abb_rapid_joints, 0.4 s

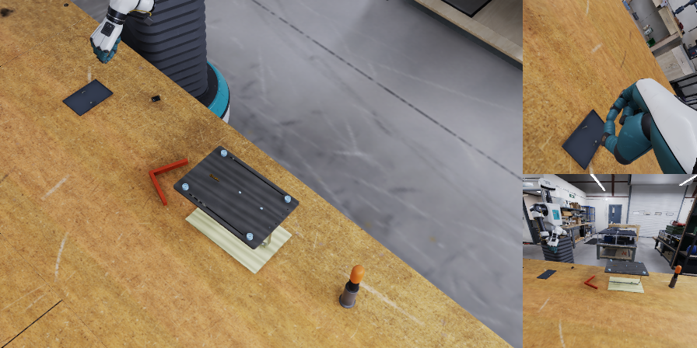R joints 14 7 102 -30 -99 45, 432 -375 200, -13 -11 -99, 53 -85 2, 0, tips 18 39 106, 19 52 108, 7 43 70, -10 41 62, -22 40 56. Torso joints 436. Base. Camera 1948 -774 1703, -48 33 -81, 51 86 5
MoveAbsJ [14.0,7.4,101.6,-30.1,-99.2,44.8], vmax, fine, tool0;
g_MoveTo 0.0;
Set_thumb [17.6,39.4,106.5];
Set_index [19.0,52.0,108.1];
Set_middle [6.7,43.4,69.9];
Set_ring [-10.3,41.1,61.7];
Set_little [-21.7,39.5,55.7];
Set_torso [435.5];
Set_base [0.0,0.0,0.0];

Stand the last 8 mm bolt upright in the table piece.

MoveAbsJ [19.8,2.6,100.1,-38.1,-106.9,50.2], vmax, fine, tool0;
g_MoveTo 0.6;
Set_thumb [17.7,41.4,105.5];
Set_index [18.9,49.7,106.3];
Set_middle [6.7,43.5,70.1];
Set_ring [-10.4,41.3,61.7];
Set_little [-21.3,39.5,55.7];
Set_base [-0.2,-0.1,0.0];
